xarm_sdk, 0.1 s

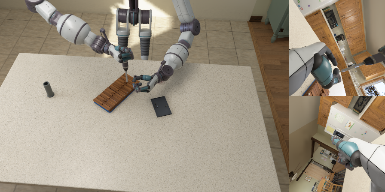R 640 101 414, -10 99 10, 99 10 1, 0, tips 85 117 98, 32 45 80, 7 43 72. L 654 64 182, 14 -98 16, -99 -13 6, 1, tips 24 -43 134, 27 -74 136, 9 -54 93. Base. Camera 1721 210 1376, -63 -4 -77, -8 100 1
right.set_servo_cartesian([640.3, 101.3, 413.8, 3.8, -84.2, -87.8])
right.set_gripper_position(0)
right.move_thumb(85.4, 116.8, 98.4)
right.move_index(31.8, 44.5, 80.2)
right.move_middle(6.6, 42.6, 71.7)
left.set_servo_cartesian([654.0, 63.9, 181.7, 19.6, -80.0, 78.4])
left.set_gripper_position(9)
left.move_thumb(24.0, -42.7, 133.7)
left.move_index(26.8, -74.2, 135.9)
left.move_middle(8.5, -54.4, 92.9)
base.move(0.0, 0.0, 0.0)

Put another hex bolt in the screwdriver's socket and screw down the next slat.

right.set_servo_cartesian([637.2, 83.0, 381.1, 3.0, -85.0, -83.1])
right.move_thumb(83.4, 118.2, 98.3)
right.move_index(32.0, 46.4, 76.7)
right.move_middle(6.9, 46.5, 68.9)
left.set_servo_cartesian([653.8, 63.7, 180.9, 20.0, -80.0, 78.0])
left.move_thumb(24.1, -42.8, 133.7)
left.move_middle(8.5, -54.5, 92.6)
base.move(0.0, -0.1, 0.0)
